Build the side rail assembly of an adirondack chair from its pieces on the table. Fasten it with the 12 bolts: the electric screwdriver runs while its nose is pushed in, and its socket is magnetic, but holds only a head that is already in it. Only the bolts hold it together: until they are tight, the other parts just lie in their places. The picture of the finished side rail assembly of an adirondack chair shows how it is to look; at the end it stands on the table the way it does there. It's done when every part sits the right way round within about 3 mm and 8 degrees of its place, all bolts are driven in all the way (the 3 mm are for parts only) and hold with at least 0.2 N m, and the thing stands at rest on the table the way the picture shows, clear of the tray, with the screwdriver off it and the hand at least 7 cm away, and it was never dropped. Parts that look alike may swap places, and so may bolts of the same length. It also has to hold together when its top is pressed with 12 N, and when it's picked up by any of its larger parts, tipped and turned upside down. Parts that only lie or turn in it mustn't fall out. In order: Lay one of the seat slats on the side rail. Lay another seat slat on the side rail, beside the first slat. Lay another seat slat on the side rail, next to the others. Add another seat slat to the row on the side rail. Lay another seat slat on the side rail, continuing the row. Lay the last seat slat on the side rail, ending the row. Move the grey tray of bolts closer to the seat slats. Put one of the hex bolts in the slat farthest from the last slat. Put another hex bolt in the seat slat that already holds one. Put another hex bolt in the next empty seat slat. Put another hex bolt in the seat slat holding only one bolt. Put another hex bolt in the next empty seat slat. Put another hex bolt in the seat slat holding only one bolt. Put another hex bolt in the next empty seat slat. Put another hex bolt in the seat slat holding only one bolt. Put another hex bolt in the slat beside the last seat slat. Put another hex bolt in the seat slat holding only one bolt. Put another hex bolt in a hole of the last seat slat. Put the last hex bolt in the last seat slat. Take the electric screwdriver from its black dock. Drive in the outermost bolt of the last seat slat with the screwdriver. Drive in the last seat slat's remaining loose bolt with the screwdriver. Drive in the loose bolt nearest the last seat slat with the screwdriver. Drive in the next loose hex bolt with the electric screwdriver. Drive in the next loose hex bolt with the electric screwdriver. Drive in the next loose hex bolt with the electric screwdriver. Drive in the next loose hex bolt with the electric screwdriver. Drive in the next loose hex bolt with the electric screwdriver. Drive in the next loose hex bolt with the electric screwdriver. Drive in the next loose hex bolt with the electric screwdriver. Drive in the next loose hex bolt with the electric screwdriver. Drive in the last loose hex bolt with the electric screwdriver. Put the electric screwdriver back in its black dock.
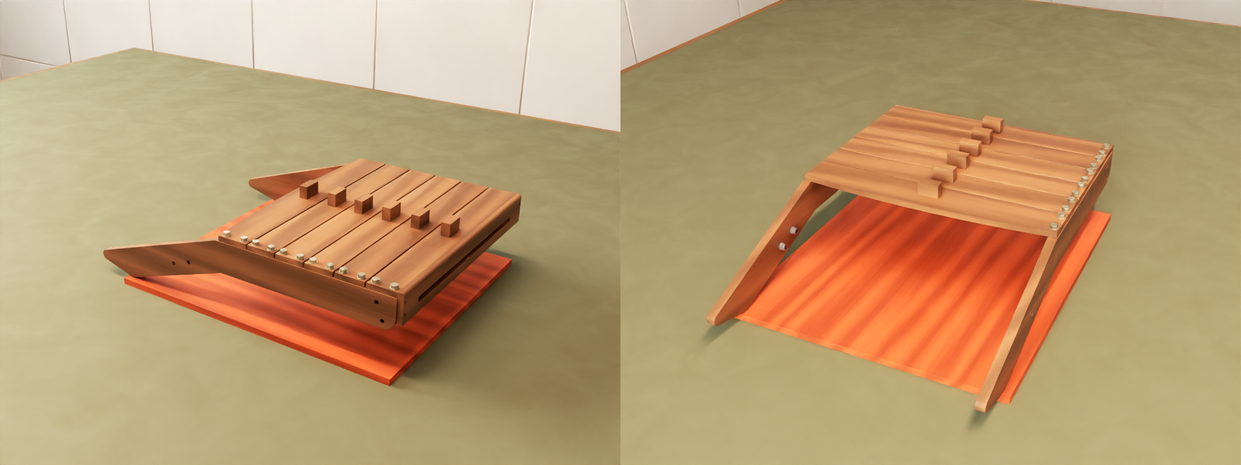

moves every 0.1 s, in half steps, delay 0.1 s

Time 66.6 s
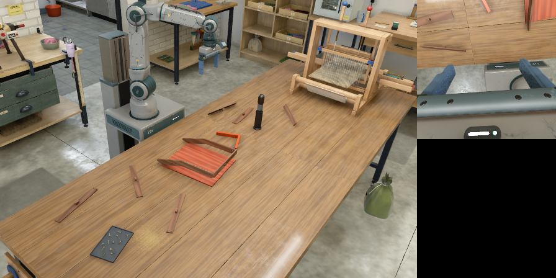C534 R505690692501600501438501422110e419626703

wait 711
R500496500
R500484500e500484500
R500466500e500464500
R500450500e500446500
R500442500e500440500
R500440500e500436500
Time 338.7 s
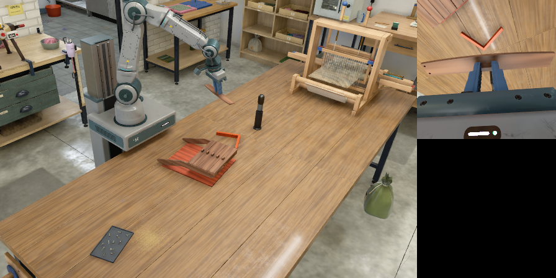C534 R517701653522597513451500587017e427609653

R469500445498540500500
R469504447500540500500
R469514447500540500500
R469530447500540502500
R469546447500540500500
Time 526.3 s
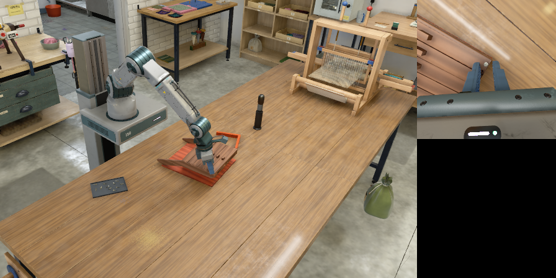C534 R512756570525597502507500400012e436644600

R500496502
R498490502
R490484501500500504500
R478480498501500512500
R458484498500500520503
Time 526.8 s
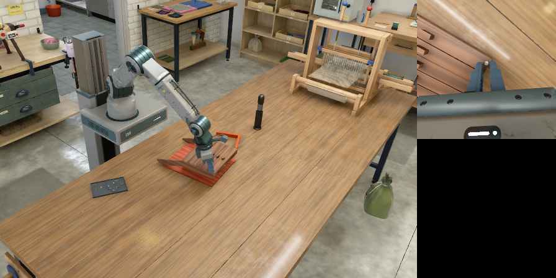C534 R511754570524597502507500400011e436643601

R434494495502500524500
R410506495501498530500
R394510493501498534496
R388514495500500536500
R386514495502500536500
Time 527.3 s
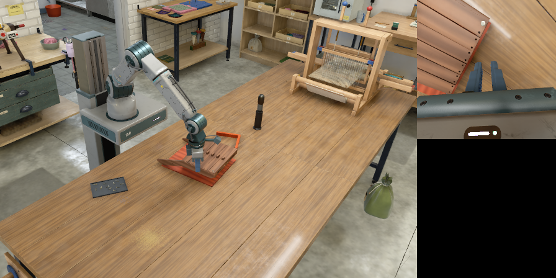C534 R494753569502600502508502400010e435639604

R384514494502500536500
R384514492502498536500
R384512494500498536500
R384510492500498536500
R384510494500498536500e499508492
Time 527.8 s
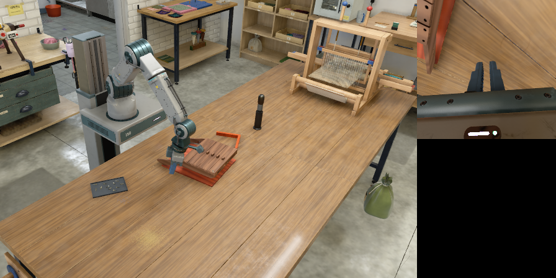C534 R462757567469595503507506400010e434638605

R384510492502498538500
R384512492502498536500
R386510493502498536500
R386510495500496536500
R388510495500496536500
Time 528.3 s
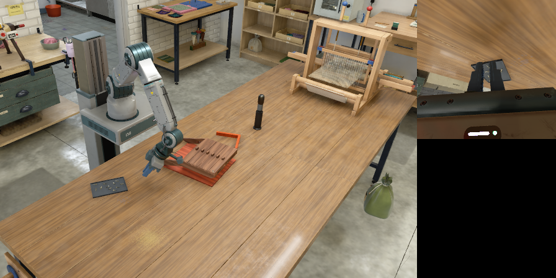C534 R433760565441581504506509401010e435641602

R390510495500496536500
R390508495502496536500
R396508496503496534500
R406508495501496530500
R420510494500496524500
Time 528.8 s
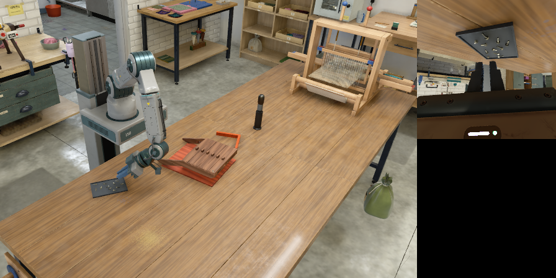C534 R406762563420560503506513401010e438649597

R434516495500498518500
R452522497501498512500
R472526499
R486522501500500504500
hold
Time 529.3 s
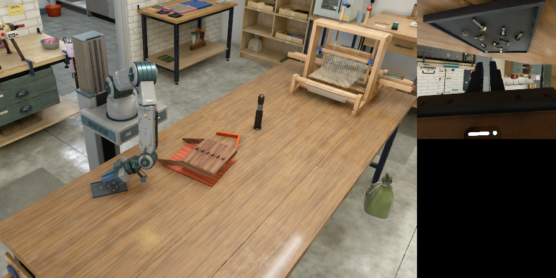C534 R393767563413550501506514401010e440656593

R500504500500500500500
hold
R500500500
hold
hold
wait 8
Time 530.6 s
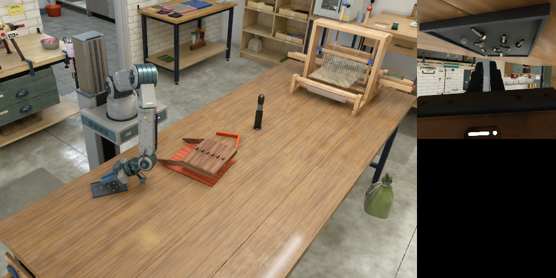C534 R393768562413549501506514401010e440657593

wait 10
R494504499
R482508500
R470512501500502500500
R466514501
R470516501
R476514502
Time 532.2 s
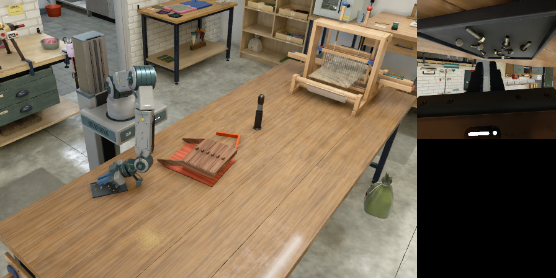C534 R388770562413549502505514401010e438658591

R484510500
R492508499
hold
hold
R500502500500500500490
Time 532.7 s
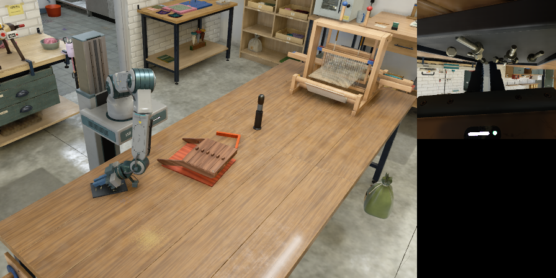C534 R384773563413549502505514401010e438661589

hold
hold
hold
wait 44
R506492499499502494500
R516480500499502486500
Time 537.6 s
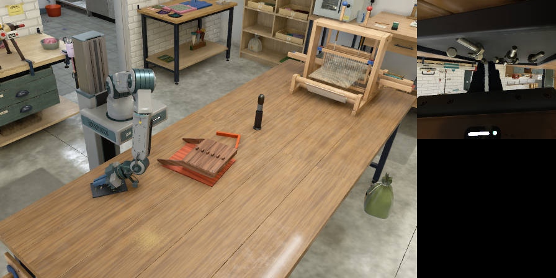C534 R384773563413549502505514401006e438661589

R538468504498504480500
R561464508498506476500e471436527
R584464508499508474500
R596464508499508472500
R604468508499506470500
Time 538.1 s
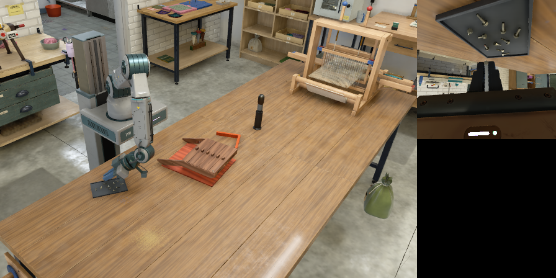C534 R401764564426567505503511401006e432645597

R608472509497506468500
R608482509497508466500
R612490509497508466500
R614496507498508464500
R616498510498508464500
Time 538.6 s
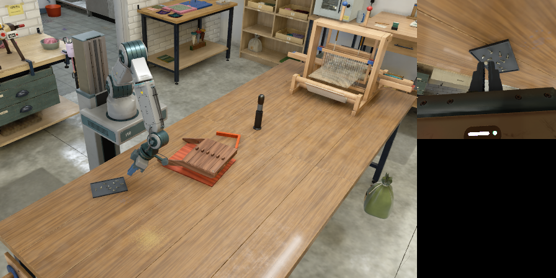C534 R425759566446584507501509400006e429638602

R614498507496508461500
R614498507496508461500
R616496508496506461500
R616490508496506461500
R616486508494506461500
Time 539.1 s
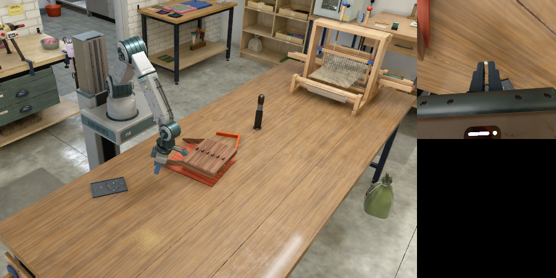C534 R454758568476597506497506400006e428635605

R612482505494506461500
R612482505494506461500
R612480503494506461500
R612480505494506463500
R608480507495504465500
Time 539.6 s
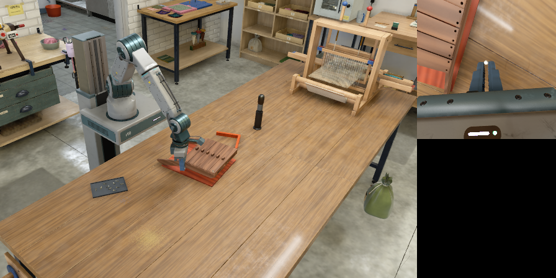C534 R483753570509600502493502400006e427633606

R600484506495504467500
R586486503495504469500
R570496503494502475500
R556506504496502481500
R536516502497502488500
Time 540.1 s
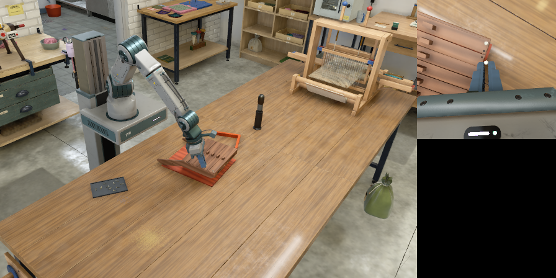C534 R506751572534594497490500400006e429636604

R516522502
R502516500
hold
R500502500
hold
hold
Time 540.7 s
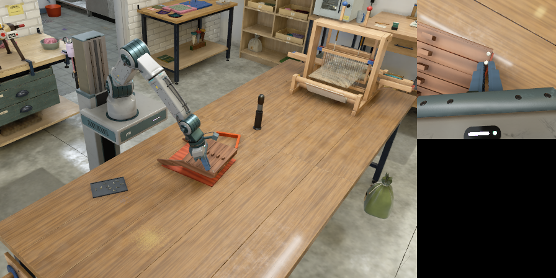C534 R508754572536593496490500401006e431638603

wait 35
R500502500
R500504502
R500506500
R500506500
R500506500
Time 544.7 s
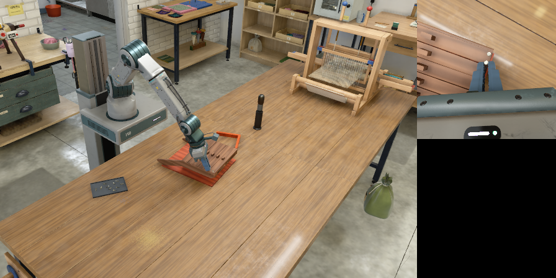C534 R508755572536593496490500401006e431638603

R500504500
hold
hold
hold
hold
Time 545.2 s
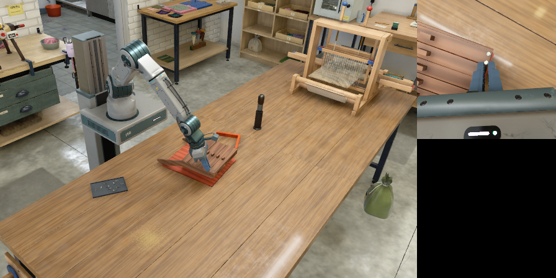C534 R508755572537593496490500401006e431639602

hold
hold
hold
hold
hold
